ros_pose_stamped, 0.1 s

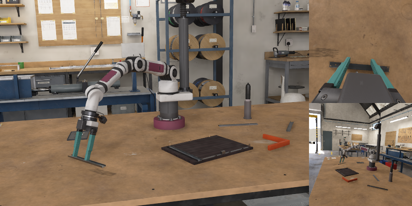R 455 -453 30, 23 -27 -94, -77 -64 0, 64. Camera 1698 -378 447, -97 17 -18, 18 98 -3
pose: {position: {x: 0.4550, y: -0.4529, z: 0.0303}, orientation: {x: 0.891, y: -0.417, z: 0.161, w: 0.073}}
gripper: {position: 0.0641}

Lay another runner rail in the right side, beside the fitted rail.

pose: {position: {x: 0.4537, y: -0.4511, z: 0.0203}, orientation: {x: 0.891, y: -0.418, z: 0.162, w: 0.073}}
